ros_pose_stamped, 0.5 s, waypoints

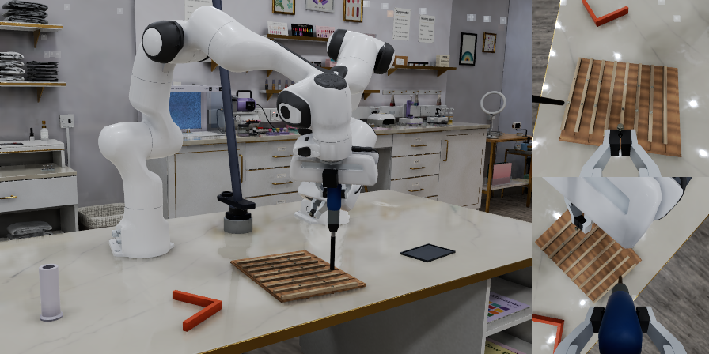R 605 -91 251, -23 28 -93, 76 65 0, 34. L 469 -38 165, 0 -62 -78, -100 1 -1, 2. Camera 1574 -922 509, -82 54 -17, 55 84 1
right_pose: {position: {x: 0.6049, y: -0.0905, z: 0.2506}, orientation: {x: -0.413, y: -0.892, z: -0.079, w: 0.165}}
right_gripper: {position: 0.0342}
left_pose: {position: {x: 0.4691, y: -0.0379, z: 0.1655}, orientation: {x: 0.665, y: -0.670, z: 0.234, w: 0.232}}
left_gripper: {position: 0.0019}

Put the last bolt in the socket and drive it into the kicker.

right_pose: {position: {x: 0.5367, y: -0.0707, z: 0.3396}, orientation: {x: -0.391, y: -0.884, z: -0.159, w: 0.203}}
right_gripper: {position: 0.0004}
left_pose: {position: {x: 0.4908, y: 0.0227, z: 0.1808}, orientation: {x: 0.623, y: -0.622, z: 0.336, w: 0.336}}
left_gripper: {position: 0.0031}
